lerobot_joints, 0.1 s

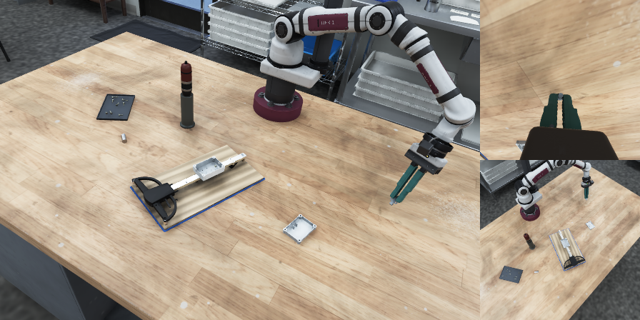R joints -72 62 63 -46 72 -89, 250 458 805, 35 -17 -92, 42 91 -1, 6. Camera 1030 378 1448, -68 -33 -66, -50 86 8
{"j1.pos": -71.6, "j2.pos": 61.8, "j3.pos": 63.2, "j4.pos": -45.8, "j5.pos": 71.6, "j6.pos": -89.5, "grip.pos": 8}

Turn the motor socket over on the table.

{"j1.pos": -60.7, "j2.pos": 58.2, "j3.pos": 65.8, "j4.pos": -17.1, "j5.pos": 66.2, "j6.pos": -111.7, "grip.pos": 6}
